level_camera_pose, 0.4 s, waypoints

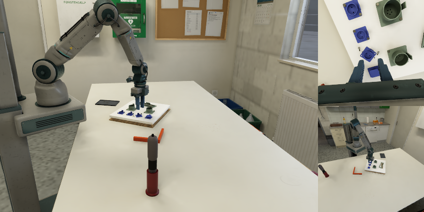R -101 479 1296, 0 100 0, 55 0 84, 31. Base. Camera 569, 1 34 94, 100 -2 0
R475620574500600500555500584031 B500500500

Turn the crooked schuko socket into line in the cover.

R473620573500600500590500544031
